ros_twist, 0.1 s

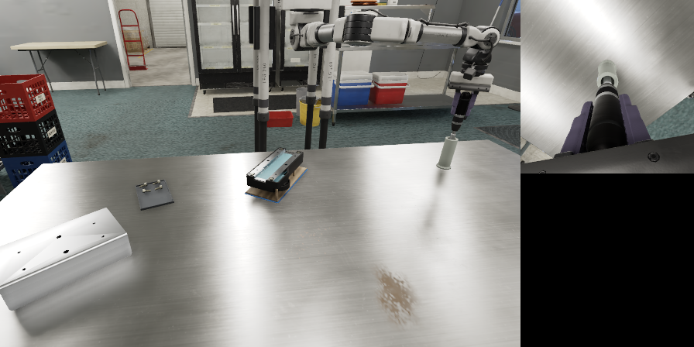R 666 433 207, 0 -1 -100, -52 -86 1, 31. Base. Camera 1597 -342 520, -88 10 -47, 12 99 -1

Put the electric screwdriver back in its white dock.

twist: {linear: {x: -0.001, y: -0.002, z: -0.086}, angular: {x: 0.00, y: 0.00, z: 0.00}}
gripper: {position: 0.000}
cmd_vel: {linear: {x: 0.000, y: 0.000}, angular: {z: 0.00}}
